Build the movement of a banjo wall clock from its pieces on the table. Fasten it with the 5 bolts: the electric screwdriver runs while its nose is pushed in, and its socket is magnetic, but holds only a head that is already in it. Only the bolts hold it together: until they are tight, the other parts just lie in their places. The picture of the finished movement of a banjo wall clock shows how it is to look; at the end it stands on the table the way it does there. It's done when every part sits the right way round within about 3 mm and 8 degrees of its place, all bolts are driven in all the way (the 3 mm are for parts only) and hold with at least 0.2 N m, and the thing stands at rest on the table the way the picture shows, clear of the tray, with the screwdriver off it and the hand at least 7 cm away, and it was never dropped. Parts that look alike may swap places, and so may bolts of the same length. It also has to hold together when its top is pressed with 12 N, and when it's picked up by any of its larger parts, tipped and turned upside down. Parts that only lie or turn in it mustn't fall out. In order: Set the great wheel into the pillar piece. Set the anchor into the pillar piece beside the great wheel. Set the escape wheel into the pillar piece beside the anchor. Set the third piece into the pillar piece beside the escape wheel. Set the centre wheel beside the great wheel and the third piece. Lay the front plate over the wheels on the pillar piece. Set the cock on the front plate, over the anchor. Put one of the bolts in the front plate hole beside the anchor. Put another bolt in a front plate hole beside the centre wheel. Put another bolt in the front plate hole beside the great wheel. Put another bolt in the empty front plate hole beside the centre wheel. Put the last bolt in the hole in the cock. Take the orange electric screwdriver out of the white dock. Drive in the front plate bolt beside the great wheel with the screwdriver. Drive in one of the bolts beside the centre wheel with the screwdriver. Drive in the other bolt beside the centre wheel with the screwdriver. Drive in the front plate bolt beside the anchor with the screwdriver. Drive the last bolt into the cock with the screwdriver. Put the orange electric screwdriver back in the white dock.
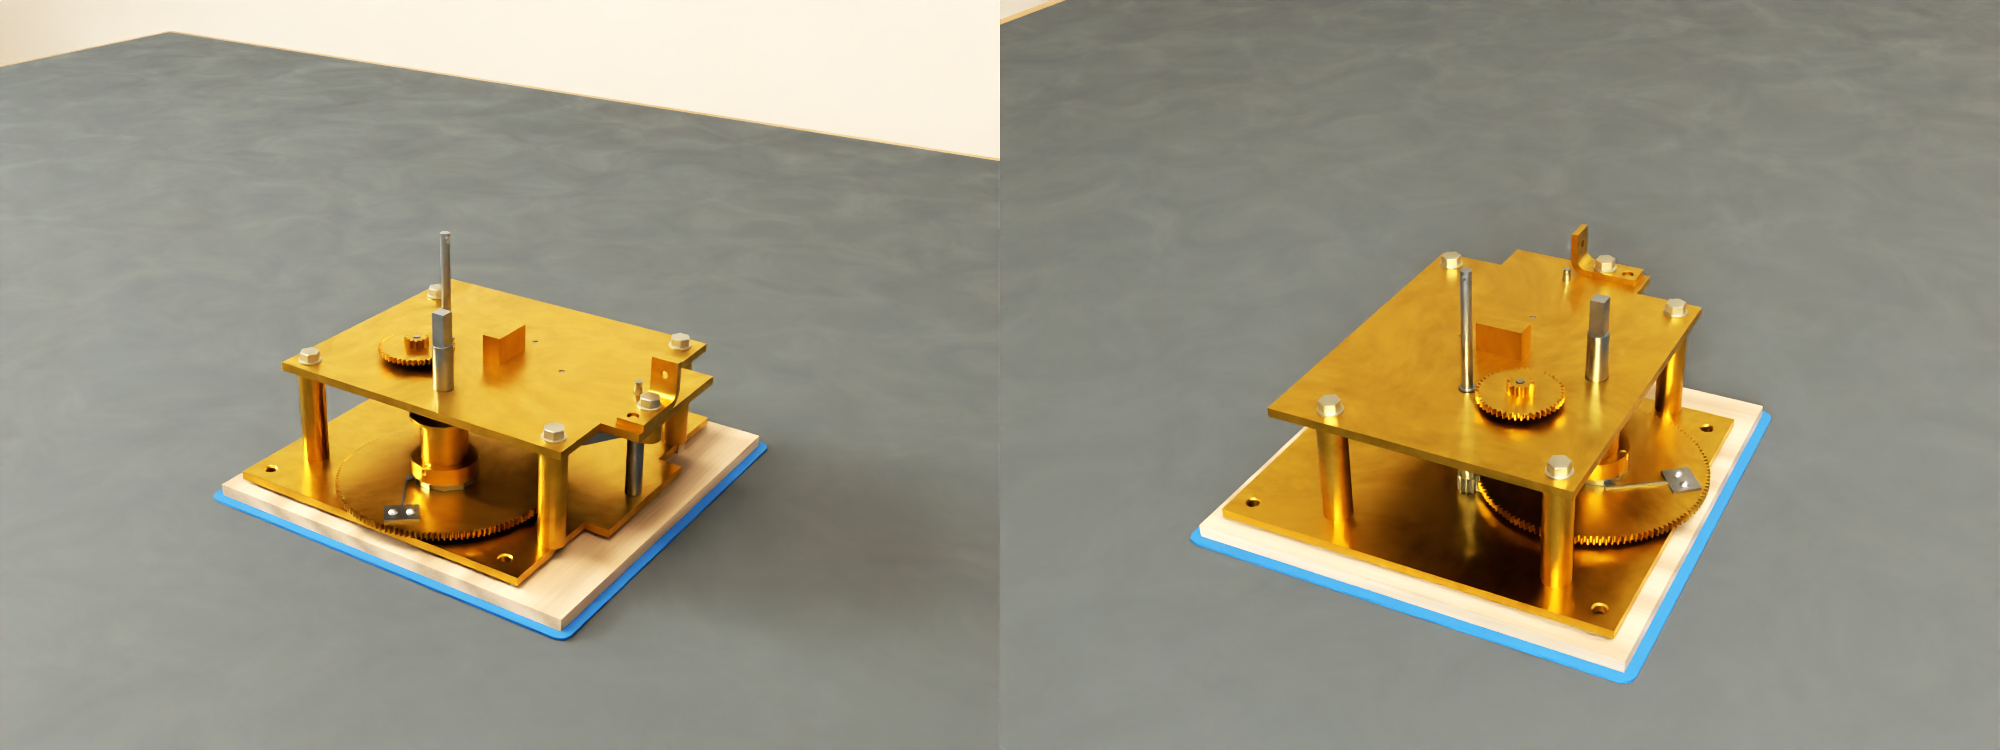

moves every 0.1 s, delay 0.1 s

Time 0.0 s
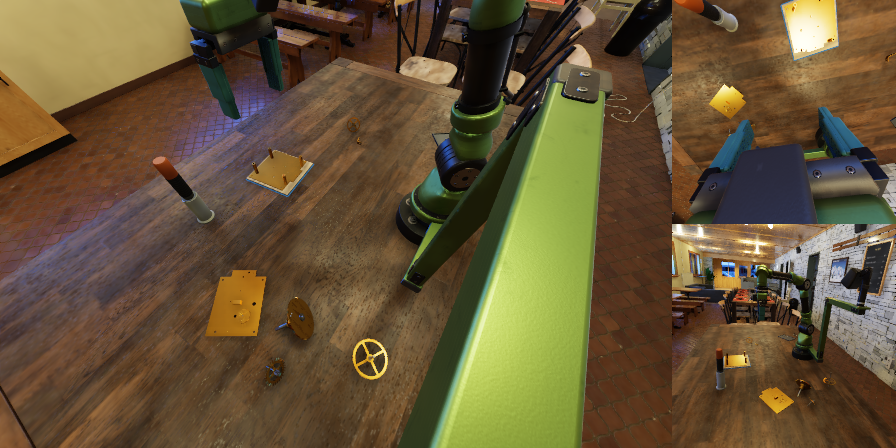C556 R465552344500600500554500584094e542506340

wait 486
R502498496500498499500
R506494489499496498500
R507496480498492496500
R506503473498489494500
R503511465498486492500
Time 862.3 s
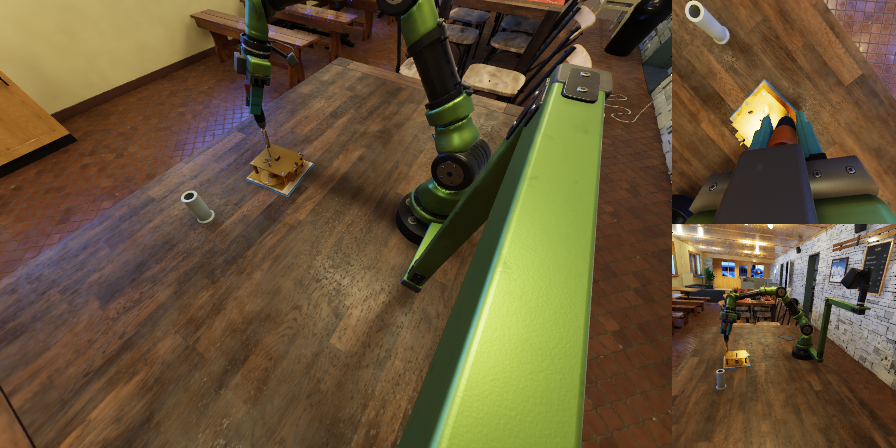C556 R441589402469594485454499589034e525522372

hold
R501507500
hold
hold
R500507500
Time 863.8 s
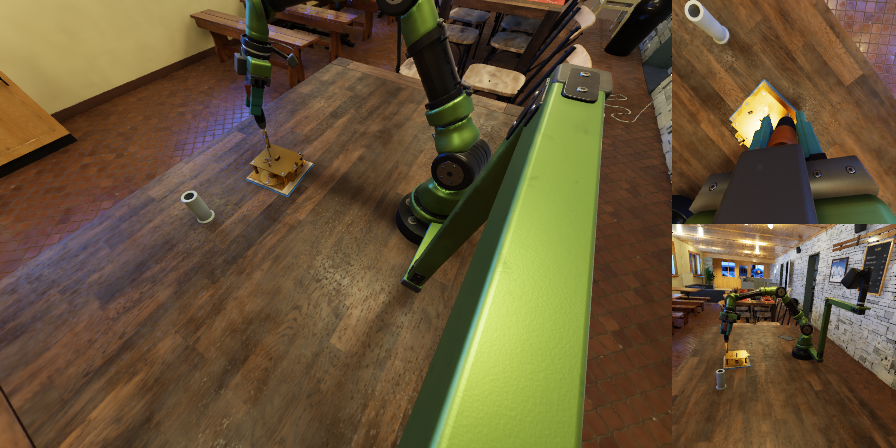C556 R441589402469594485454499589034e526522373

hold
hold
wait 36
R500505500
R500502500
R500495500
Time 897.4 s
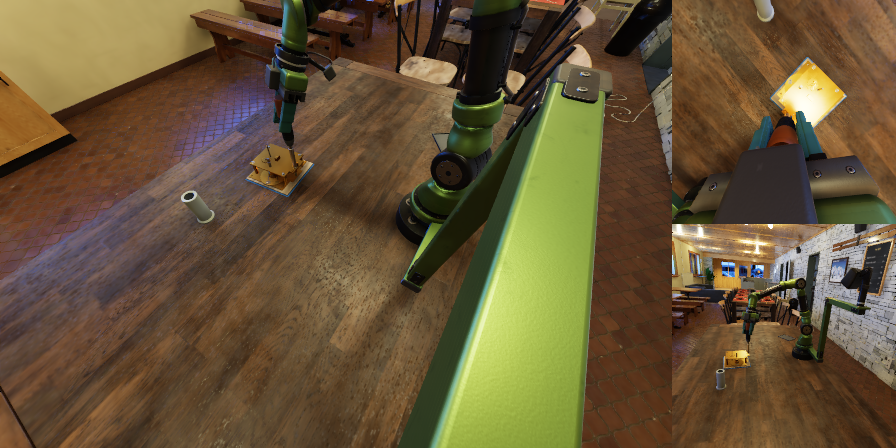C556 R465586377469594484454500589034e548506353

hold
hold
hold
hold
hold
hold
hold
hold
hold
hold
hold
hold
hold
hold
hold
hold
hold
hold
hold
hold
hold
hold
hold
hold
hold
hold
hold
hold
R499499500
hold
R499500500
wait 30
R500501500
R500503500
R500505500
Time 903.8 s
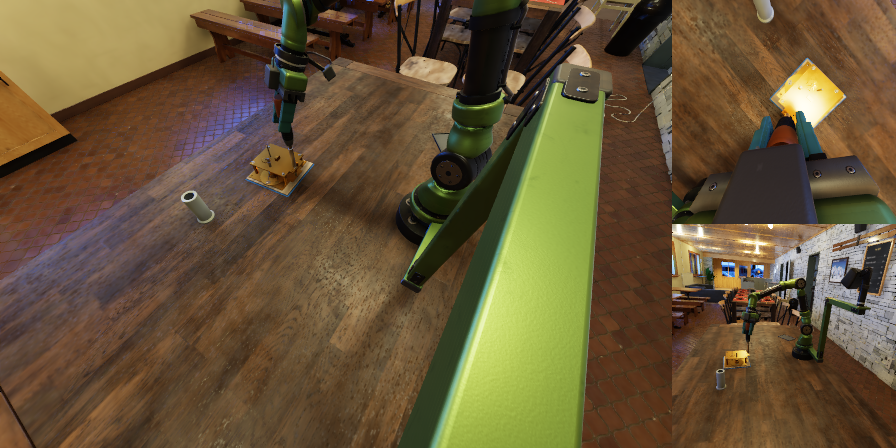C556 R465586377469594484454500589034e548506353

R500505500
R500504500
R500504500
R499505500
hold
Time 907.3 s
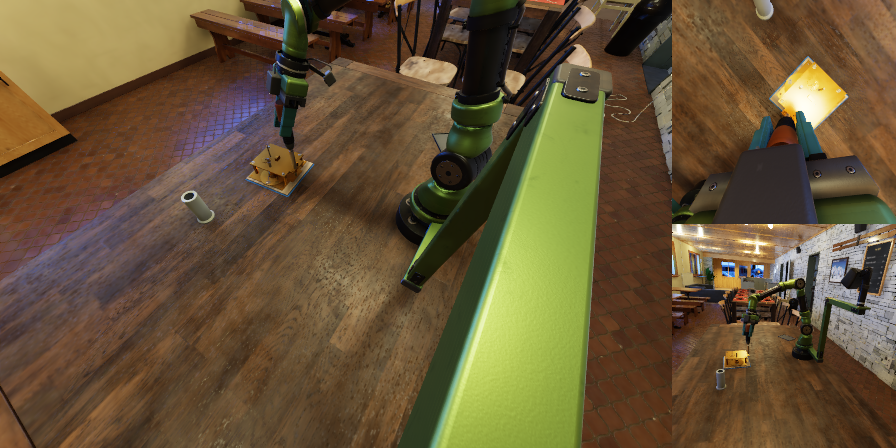C556 R465589377469594484454500589034e547507353

hold
hold
hold
hold
hold
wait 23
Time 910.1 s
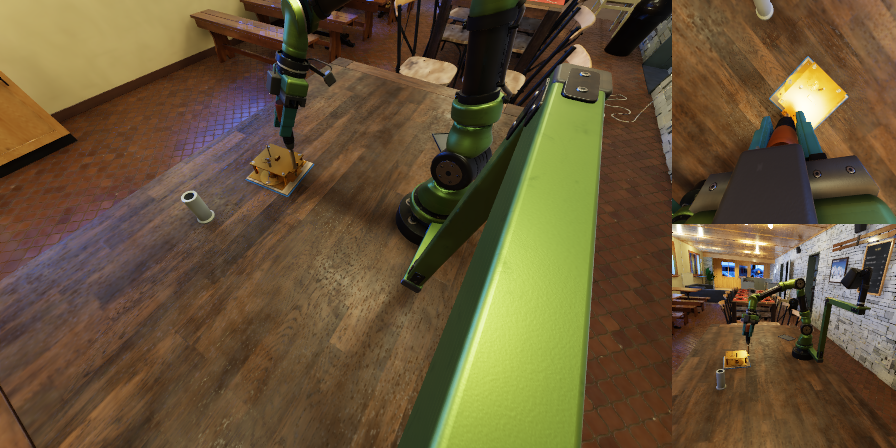C556 R465589377469594484454500589034e547507353

hold
hold
hold
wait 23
R500503500
R500499501
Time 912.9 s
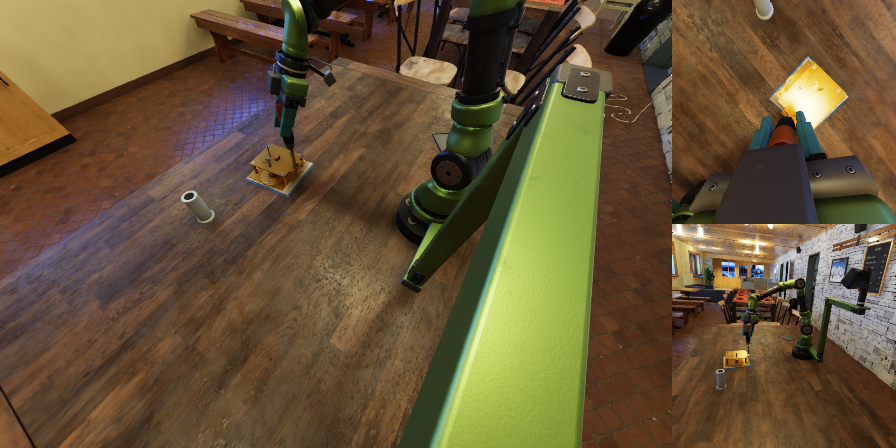C556 R465589377469594484454500589034e547507353

R500492500
R500485500
R500474499
R498468499
R484471496500502500500
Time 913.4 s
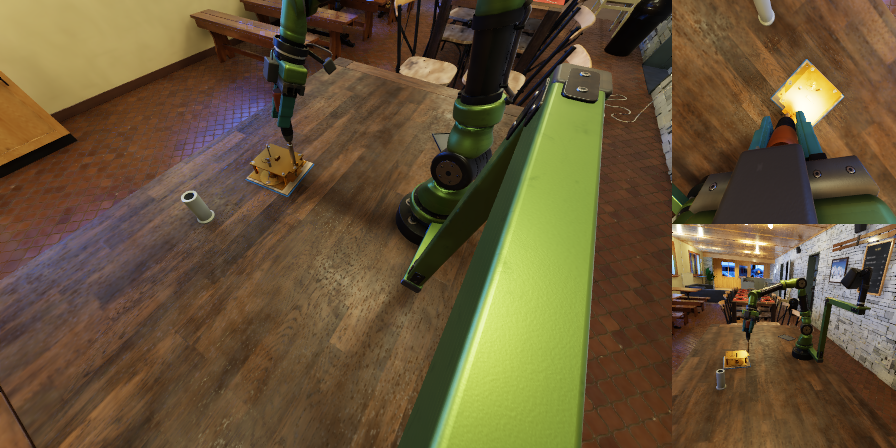C556 R465581377469594484455500589034e549506352

R468477492500504499500
R458485487500505499500
R455492485500505500500e469510507
R454496482501505500500
R454498480501505500500
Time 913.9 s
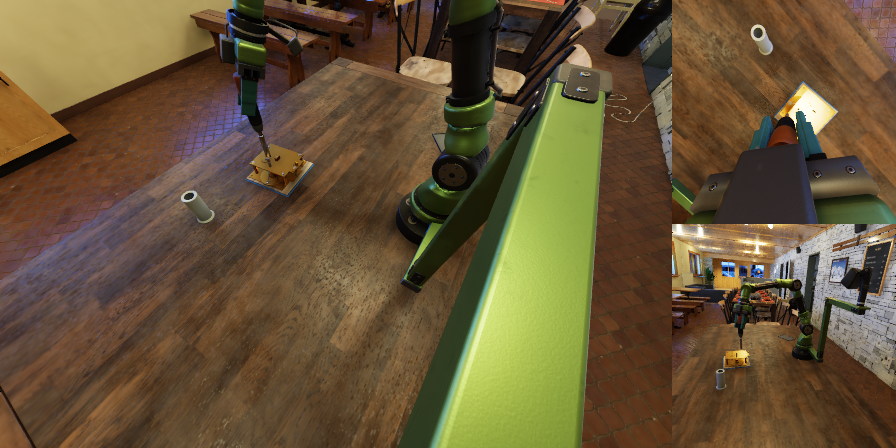C556 R446572371469594487461500592034e539509355

R456499478500505501500
R458499476500505501500
R458498474500505501500
R458499471500505501500
R459501470500505502500
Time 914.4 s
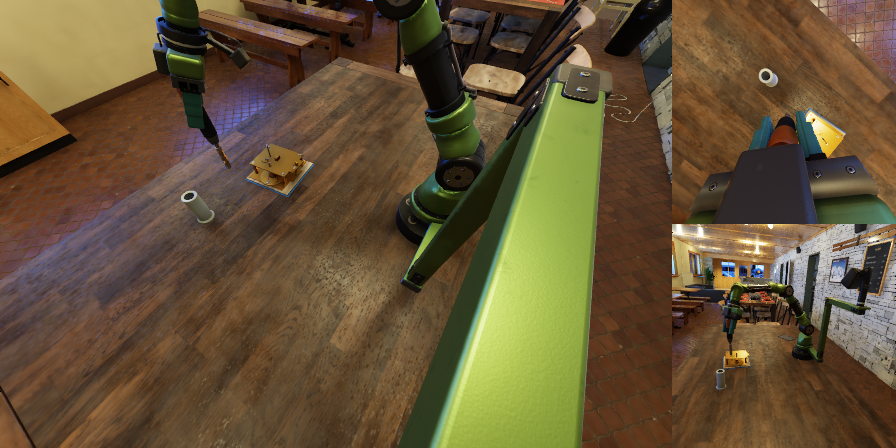C556 R423571358468594490470500595034e520518354

R461503470500505502500
R465504474500504501500
R471504477500503501500
R479504483500503502500
R487504488
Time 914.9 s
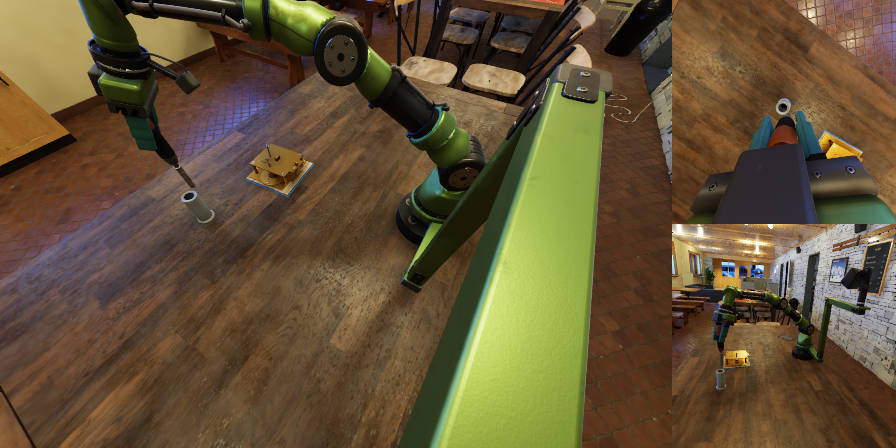C556 R405574344466594493478499597034e501535346

R493502494
hold
hold
hold
hold
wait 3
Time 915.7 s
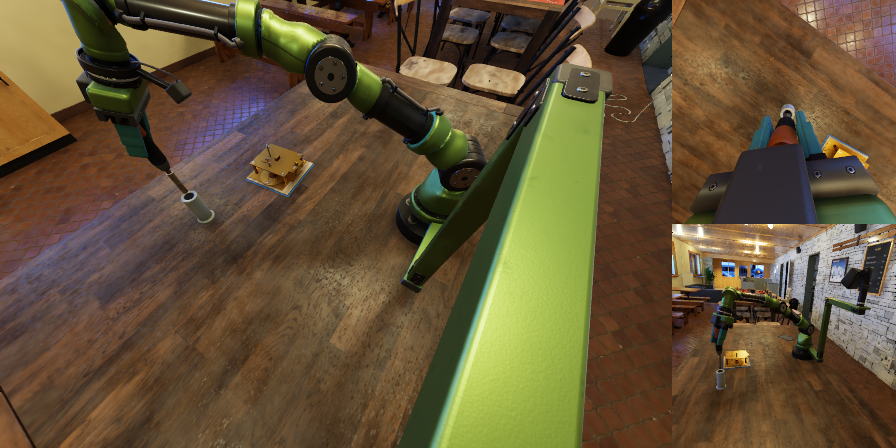C556 R402575342465593493479499598034e498540344

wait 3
R500504500
R500510500
R500511500
R500509499
R500508499
R501509500
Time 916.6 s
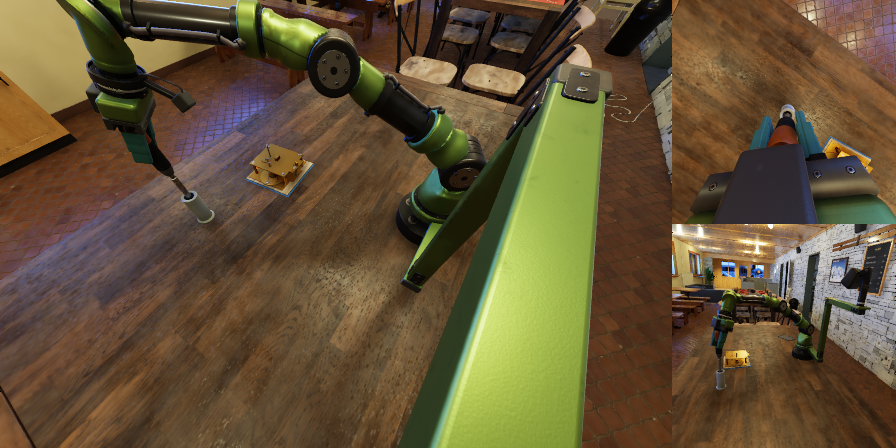C556 R402579342465593493479499598034e499539344

R501513501
R500519501
R500523500
R500525500
R501525500
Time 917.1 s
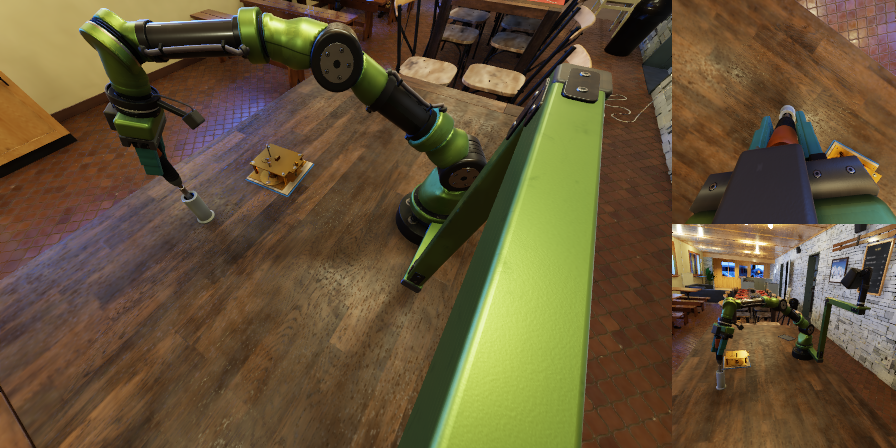C556 R402588342465593493479499598034e500537346

R501525500
R501520500
R500513500
R500507500
R500505500
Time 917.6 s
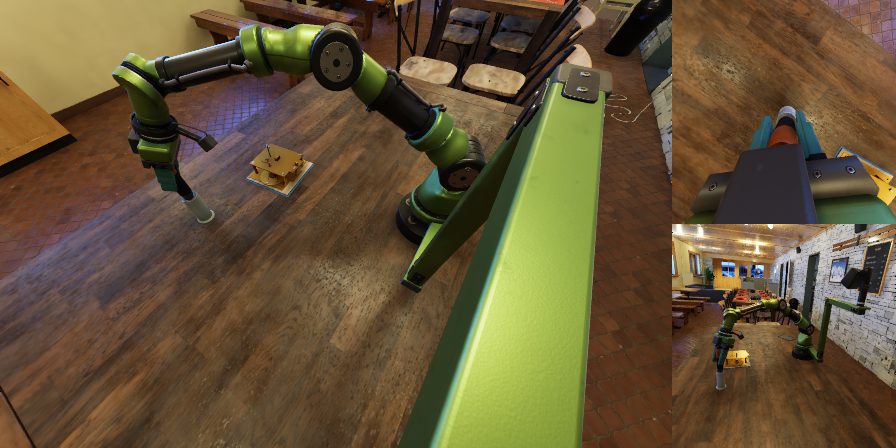C556 R402600342465593493479499598034e500538347

hold
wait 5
R500502500500500500514
hold
R500502500500500500504
hold
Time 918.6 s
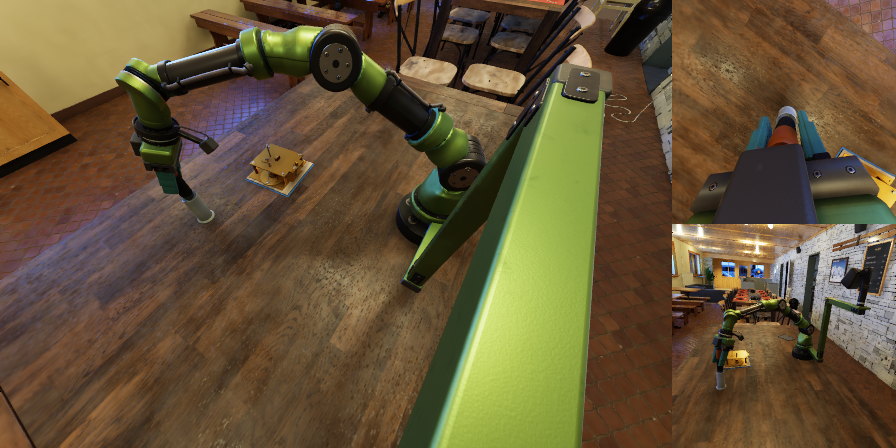C556 R402601342465593493479499598046e499538347

R500500500500500500510
hold
hold
hold
hold
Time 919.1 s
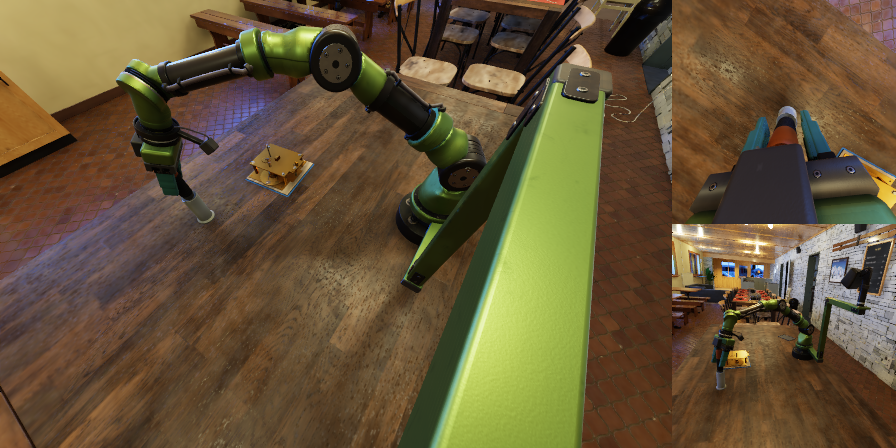C556 R402601342465593493479499598046e499538347

hold
R501496500
R504489500
R507481501
R510475501
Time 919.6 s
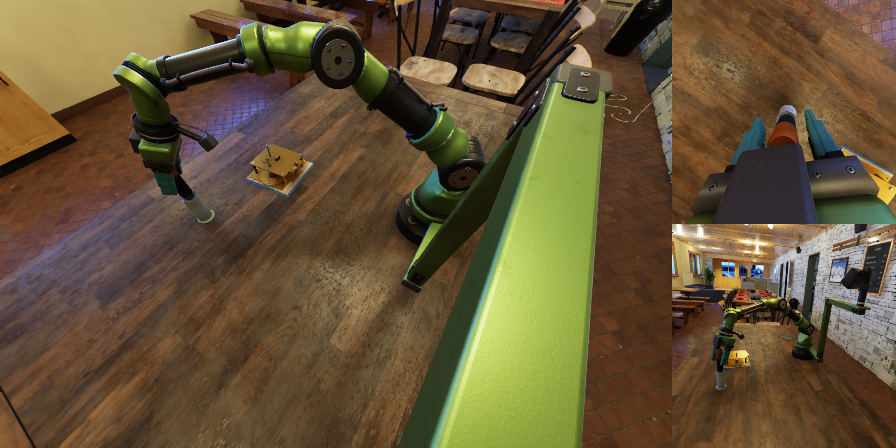C556 R403598342465593493479499598058e500537347

R510471501
R508467502
R505469502
R503477502
R501487501
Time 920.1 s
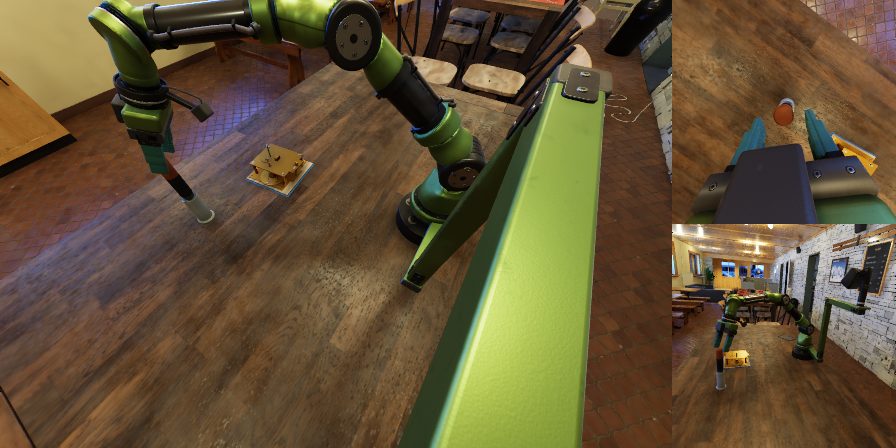C556 R407582343465593493479499598058e505530346

hold
hold
hold
hold
hold
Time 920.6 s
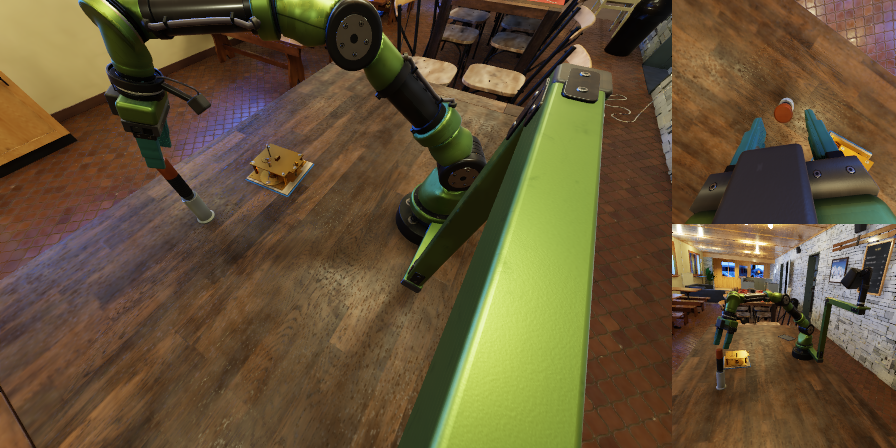C556 R407580343465593493479499598058e505530346

hold
hold
hold
hold
hold
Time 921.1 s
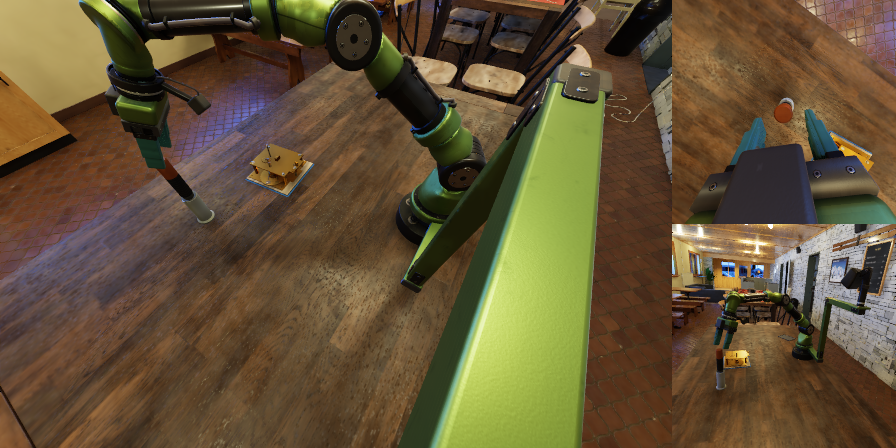C556 R407580343465593493479499598058e505530346

done
